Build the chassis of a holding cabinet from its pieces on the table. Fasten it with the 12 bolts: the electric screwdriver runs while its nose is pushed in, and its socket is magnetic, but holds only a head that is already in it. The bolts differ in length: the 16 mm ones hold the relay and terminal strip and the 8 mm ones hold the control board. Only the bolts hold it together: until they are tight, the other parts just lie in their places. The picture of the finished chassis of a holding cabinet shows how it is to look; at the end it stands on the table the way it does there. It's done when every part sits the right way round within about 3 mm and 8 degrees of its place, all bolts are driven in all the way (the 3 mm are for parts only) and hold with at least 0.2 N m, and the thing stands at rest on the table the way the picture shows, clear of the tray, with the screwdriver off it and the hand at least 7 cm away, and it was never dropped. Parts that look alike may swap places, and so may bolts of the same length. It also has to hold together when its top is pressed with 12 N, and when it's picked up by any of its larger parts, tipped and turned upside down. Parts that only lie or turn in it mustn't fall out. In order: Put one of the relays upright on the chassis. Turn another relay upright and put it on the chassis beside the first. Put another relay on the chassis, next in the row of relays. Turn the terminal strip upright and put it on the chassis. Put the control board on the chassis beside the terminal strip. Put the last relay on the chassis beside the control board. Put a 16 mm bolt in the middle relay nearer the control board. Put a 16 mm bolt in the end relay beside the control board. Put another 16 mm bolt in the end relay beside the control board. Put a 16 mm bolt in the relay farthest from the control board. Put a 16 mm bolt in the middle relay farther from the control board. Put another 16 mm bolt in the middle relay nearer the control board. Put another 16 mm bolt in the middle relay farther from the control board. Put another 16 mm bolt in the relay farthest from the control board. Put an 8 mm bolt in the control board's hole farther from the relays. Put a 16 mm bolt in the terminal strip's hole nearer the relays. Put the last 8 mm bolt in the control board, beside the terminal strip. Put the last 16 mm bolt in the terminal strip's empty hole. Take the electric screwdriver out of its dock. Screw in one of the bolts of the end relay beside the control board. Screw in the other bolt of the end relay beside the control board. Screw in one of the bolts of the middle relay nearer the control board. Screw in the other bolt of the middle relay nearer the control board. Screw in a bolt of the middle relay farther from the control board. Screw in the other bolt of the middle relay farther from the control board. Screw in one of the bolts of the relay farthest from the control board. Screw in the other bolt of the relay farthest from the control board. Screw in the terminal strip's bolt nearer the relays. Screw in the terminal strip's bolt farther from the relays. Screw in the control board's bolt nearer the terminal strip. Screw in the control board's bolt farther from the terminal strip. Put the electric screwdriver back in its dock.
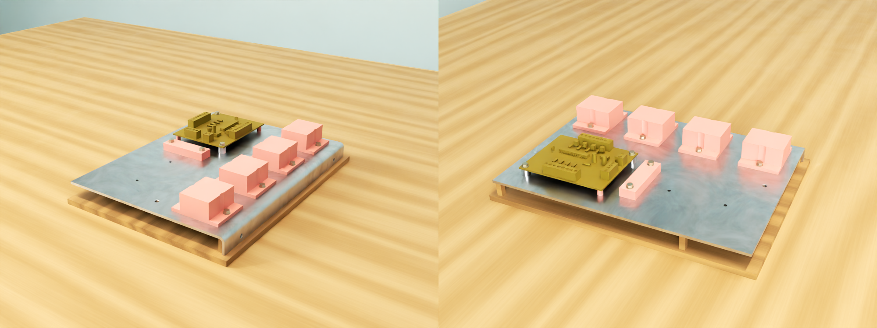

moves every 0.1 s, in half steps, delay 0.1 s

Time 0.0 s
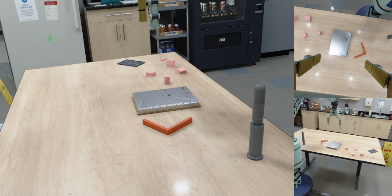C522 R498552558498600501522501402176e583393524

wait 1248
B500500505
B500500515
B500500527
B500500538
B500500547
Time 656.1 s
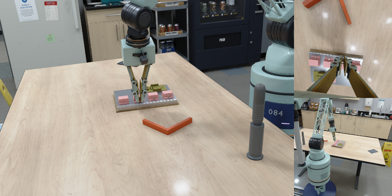C522 R484623557496597522401499483006e549440557

hold
hold
hold
R500504500
R500508500
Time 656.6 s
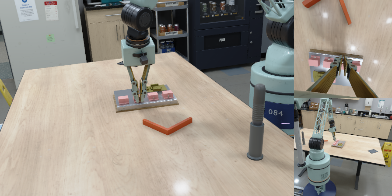C522 R484623557496597522401499483006e548440557

R500512500
R500510500
hold
hold
R500500500
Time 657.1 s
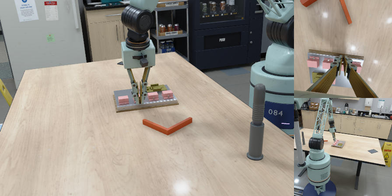C522 R484625557496597522401499483006e547441556

hold
hold
hold
hold
hold
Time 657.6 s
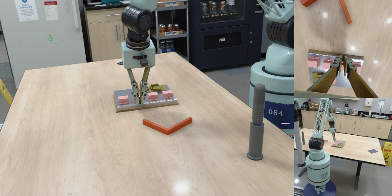C522 R484625557496597522401499483006e547441556

hold
hold
hold
hold
hold
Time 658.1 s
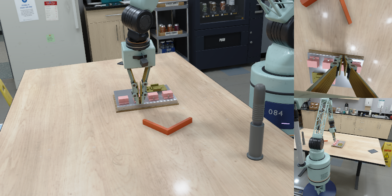C522 R484625557496597522401499483006e547441556

hold
hold
hold
hold
hold
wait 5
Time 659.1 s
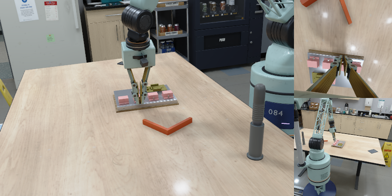C522 R484625557496597522401499483006e547441556

hold
hold
hold
hold
hold
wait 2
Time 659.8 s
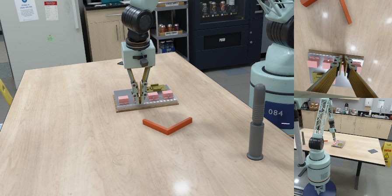C522 R484625557496597522401499483006e547441556

hold
hold
hold
hold
hold
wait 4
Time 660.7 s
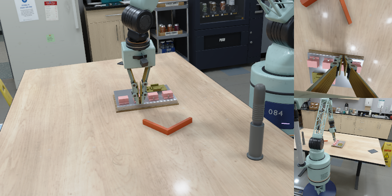C522 R484625557496597522401499483006e547441556

hold
hold
hold
hold
hold
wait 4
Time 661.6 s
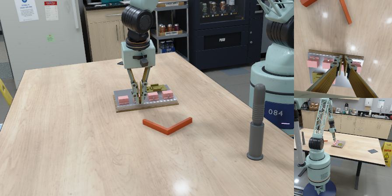C522 R484625557496597522401499483006e547441556

hold
hold
hold
hold
hold
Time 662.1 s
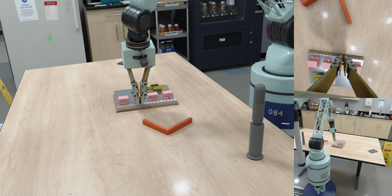C522 R484625557496597522401499483006e547441556

hold
R500500500500500500514
R500500500500500500506
hold
hold
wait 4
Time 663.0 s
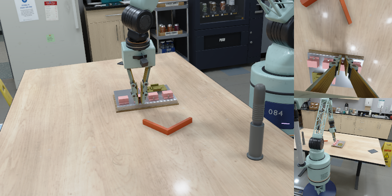C522 R484625557496597522401499483012e547441556

R500496500
R501488498
R501472498500498500500
R502454504497496501500
R502446520492490497500
R501460548486482496500
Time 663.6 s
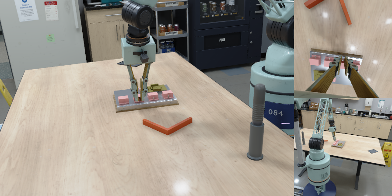C522 R484620557495598522402499482012e551438558

R499480568483476494500
R497488579483474494500
R497488579483474494500
R497488579483474494500
R496488581482474491500
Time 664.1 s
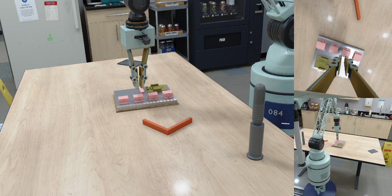C522 R484613575496600506408499461012e556432579

R496486581483472489500
R496488585484470488500
R495490589484468488500
R492494595482468487500
R494494596484468485500
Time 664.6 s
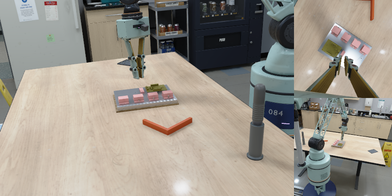C522 R483610597506599490421499438012e552436599

R494494596485466483500
R497496595488466481500
R495500594490466479500
R496500592490468479500
R495502594491468480500
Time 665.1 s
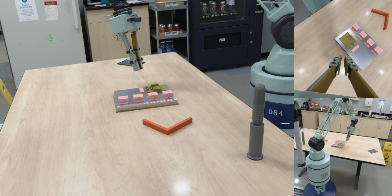C522 R482608619523596482440499420012e543444613

R495502594492466479500
R495504594493464477500
R496506592496466476503
R496508592496466476503
R494510591499466476503
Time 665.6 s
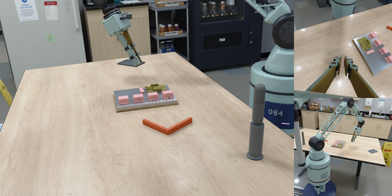C522 R481608643544588482465498406012e530460627

R494514591499464476496
R496512592502464475500
R496514592502464475500
R497516591504464474500
R497518591507464474500
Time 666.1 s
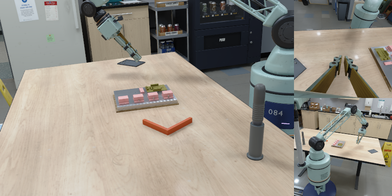C522 R480610666563577494493498400011e517480635

R495518589509462475500
R495520589509462475500
R498522586511462476500
R498524586511462476500
R498522586513460475500
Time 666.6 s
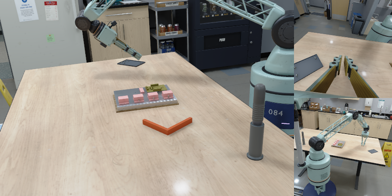C522 R480615689576563516522498402011e507499639

R495522589515460476500
R495524589516460479500
R497524588517460480500
R497524583517460480500
R496530571515466484500
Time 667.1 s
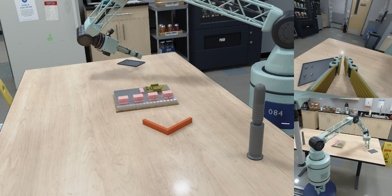C522 R480621714577544546552499414011e501514641

R496534554514472490500
R497532531510482495500
R498526511
R496516500
R498506499502496501500
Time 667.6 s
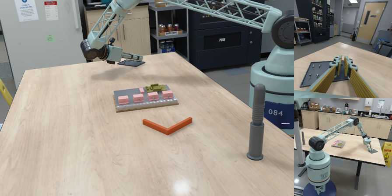C522 R480628723573535559563500422011e499520642

hold
hold
hold
hold
hold
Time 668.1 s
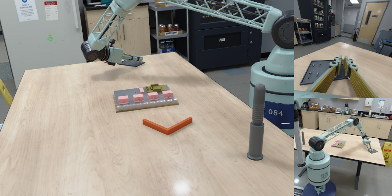C522 R480629723572535560564501423011e499520641

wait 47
R500502500
R500506500
R500508500
R500510500500502500500
R499508502
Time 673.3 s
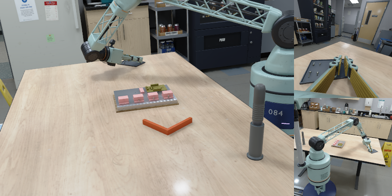C522 R480630723572535560564501423011e499521641

R497506505
R497504505
R496504507
R496504507
R496504507
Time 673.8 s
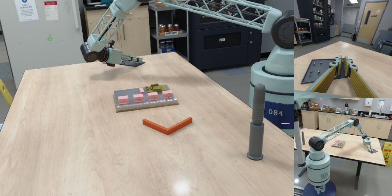C522 R479631725572535560563500423011e498524642

hold
hold
R500500500
hold
R500502500500500500489
hold
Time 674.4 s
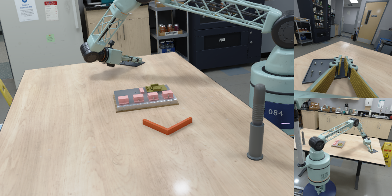C522 R478631725572535560564501423011e498524642

hold
R500500500
hold
hold
hold
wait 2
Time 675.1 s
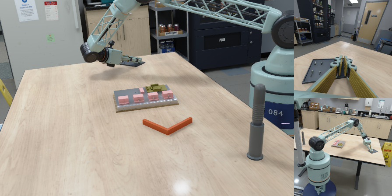C522 R478631725572535560564501423006e498524642

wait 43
R500494500
R498482499
R497470486498504503500
R497464467496512507500
R496466443493522512500
R493470425488530516500
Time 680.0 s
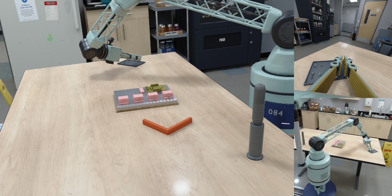C522 R478626722573537558562501421006e499520641

R491472414487534518500
R492474412487536520500
R493474410489538521500
R496474410489540521500
R494474409489540521500
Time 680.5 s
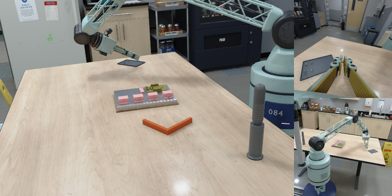C522 R476619701577553535540503408006e502509638

R494474409489538524500
R492478408491538525500
R495480407494538525500
R495482407494538525500
R495482407496538526500
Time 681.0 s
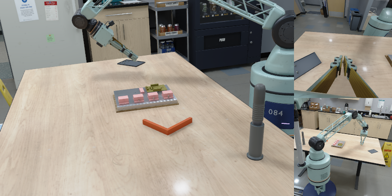C522 R475614678571570510510503401006e508494635

R495484407496538526500
R495484407498538525500
R496486405500538526500
R495488402500536526500
R496490405503536525500
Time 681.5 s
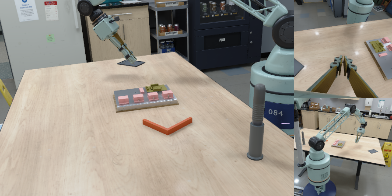C522 R474609652553584490477503403006e521471628

R493490406506536525500
R494490404506536525500
R495492400507536523500
R498494402509536523500
R497496401509534523500
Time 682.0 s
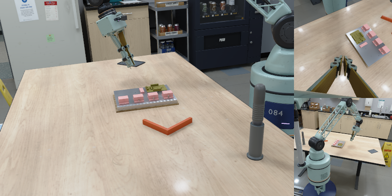C522 R472608630534593484451502413006e531456618

R497496404512534522500
R497498404513534520500
R495500402514534519500
R494502401515532517500
R495504400516532515500
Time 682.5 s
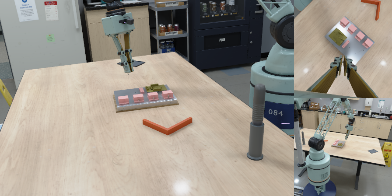C522 R471608603511599490425502434006e545440598

R496504398516532515500
R497506401516532515500
R496508405516530512500
R494510409517530511500
R494510409518530509500
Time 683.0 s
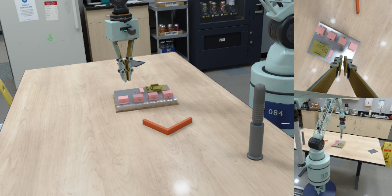C522 R470609580499600503411500455006e550436581

R494508409519530507500
R492514408520530506500
R492526419517526503500
R495544447510516504500
R498552477503508502500
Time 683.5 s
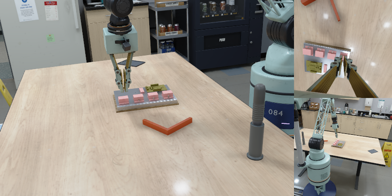C522 R469612557496598520402501480006e547440560

R500544496
R502528501
hold
R500504500
hold
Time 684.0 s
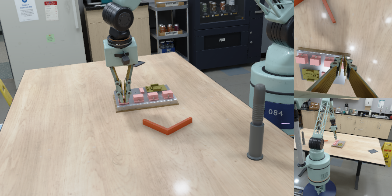C522 R468622554496598522401500484006e542446556

hold
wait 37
R502504501
R501506503
R501506503
R500504500
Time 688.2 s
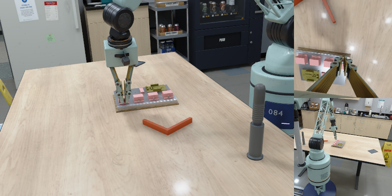C522 R468622554496598522401500484006e541446556

R501504498
hold
R500502500
hold
hold
hold
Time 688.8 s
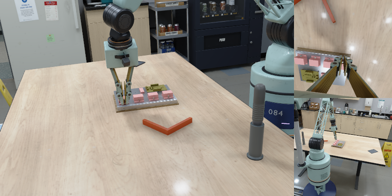C522 R469623554496598522401500484006e541446556

R500502500
R500504500
R502508501
R502512501
R500500500500500500500
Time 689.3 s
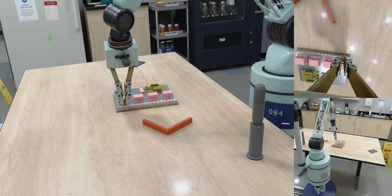C522 R469623554496597522401499484006e541446556

hold
hold
hold
hold
hold
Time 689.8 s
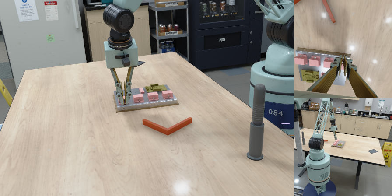C522 R469623554496597522401500484006e541446556

hold
hold
hold
hold
hold
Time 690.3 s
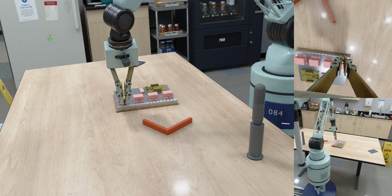C522 R469623554496597522401500484006e541446556

hold
hold
hold
hold
hold
hold
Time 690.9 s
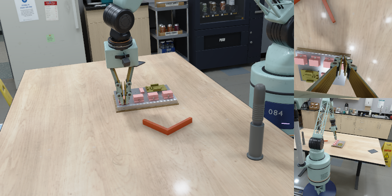C522 R469623554496597522401500484006e541446556

hold
hold
hold
hold
hold
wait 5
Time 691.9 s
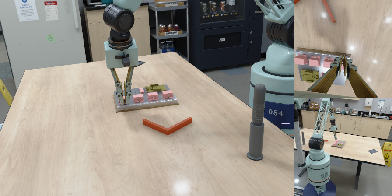C522 R469623554496597522401500484006e541446556

hold
hold
hold
hold
hold
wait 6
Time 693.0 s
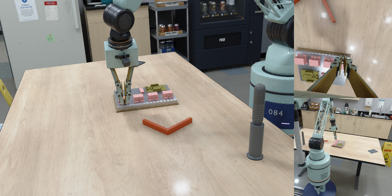C522 R469623554496597522401500484006e541446556

hold
hold
hold
hold
hold
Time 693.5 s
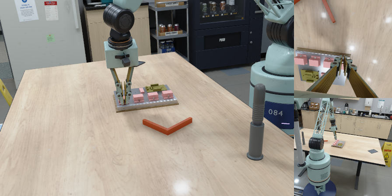C522 R469623554496597522401500484006e541446556

R500502500
hold
R500506500
R500508500
R500512500
R500510500
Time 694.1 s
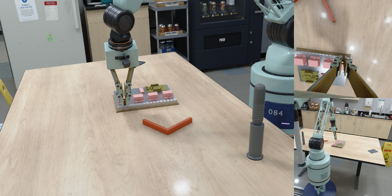C522 R469624555496597522401500484006e540447556

R500508500
hold
R500500500
hold
hold
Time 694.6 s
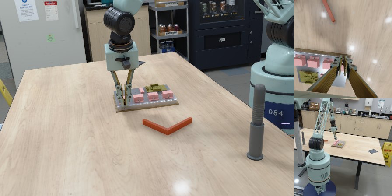C522 R469626555496597522401500484006e540448555

hold
hold
hold
hold
hold
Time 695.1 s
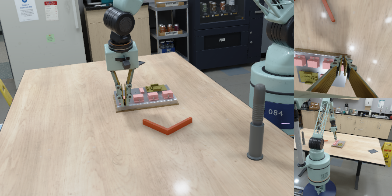C522 R469626555496597522401500484006e540448555

hold
hold
hold
hold
hold
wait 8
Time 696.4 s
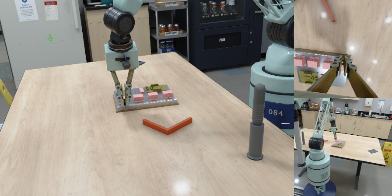C522 R469626555496597522401500484006e540448555

hold
hold
hold
hold
hold
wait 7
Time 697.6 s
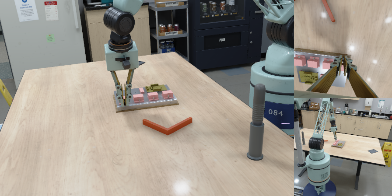C522 R469626555496597522401500484006e540448555

hold
hold
hold
hold
hold
